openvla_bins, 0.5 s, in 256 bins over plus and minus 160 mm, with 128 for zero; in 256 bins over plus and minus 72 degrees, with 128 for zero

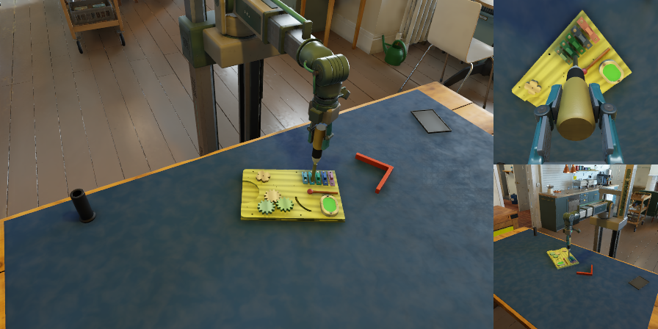R 210 -70 1075, 1 73 68, 72 47 -51, 34. Base. Camera 872, 0 -74 -67

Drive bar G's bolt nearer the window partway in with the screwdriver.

127 129 129 128 149 147 65 128 128 128
